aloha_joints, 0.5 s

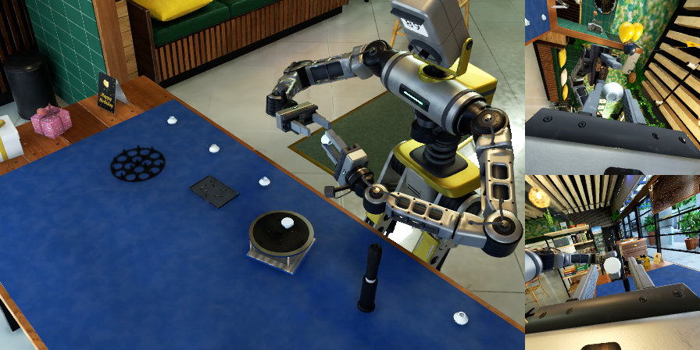R joints 46 51 -47 112 -22 42 -81, 403 -44 401, -1 98 19, 100 1 0, 54. L joints 61 51 -71 113 4 34 -17, 399 7 392, 1 -97 24, 0 24 97, 36. Torso joints 433. Base. Camera 1149 983 1280, -38 -67 -64, -87 50 -1
[1.066, 0.899, -1.240, 1.964, 0.068, 0.588, -0.289, 0.33, 0.800, 0.892, -0.820, 1.953, -0.384, 0.725, -1.411, 0.49, 0.433, 0.000, 0.000, 0.000]

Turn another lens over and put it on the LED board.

[1.065, 0.899, -1.240, 1.964, 0.068, 0.588, -0.289, 0.30, 0.809, 0.858, -0.849, 1.967, -0.415, 0.680, -1.403, 0.42, 0.433, 0.000, 0.000, 0.000]
